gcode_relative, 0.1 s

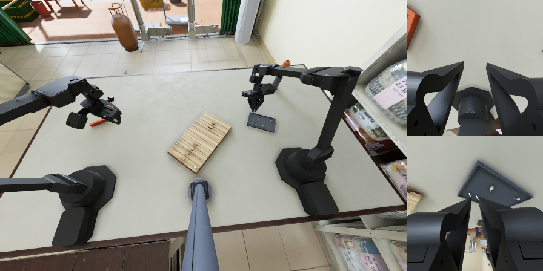R 379 -328 58, -56 1 -83, 14 -99 -10, 11. L 302 342 149, 1 0 -100, -48 -88 -1, 34. Head -6 60. Camera -94 -7 652, 50 -5 -87, -10 -100 0

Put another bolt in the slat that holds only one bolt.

T1 G91 G1 X2.4 Y-10.6 Z-5.0 A-1.8 B1.0 C-2.6 S11.1
T2 G91 G1 X0.0 Y0.0 Z0.0 A0.0 B0.0 C0.0 S33.4
